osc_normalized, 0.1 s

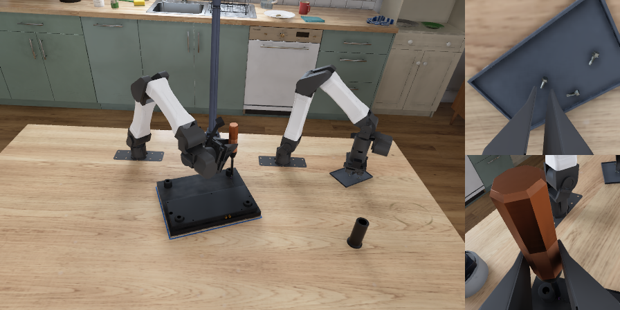R 215 79 187, -63 69 -36, 74 68 1, 31. L 144 562 29, 0 0 -100, 31 95 0, 13. Camera 1206 47 850, -81 3 -58, 0 100 5

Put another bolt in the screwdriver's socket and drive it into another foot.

[0.000, 0.000, 0.000, -0.004, 0.004, -0.002, 0.43, 0.000, 0.000, 0.000, 0.000, 0.000, 0.000, 0.64]
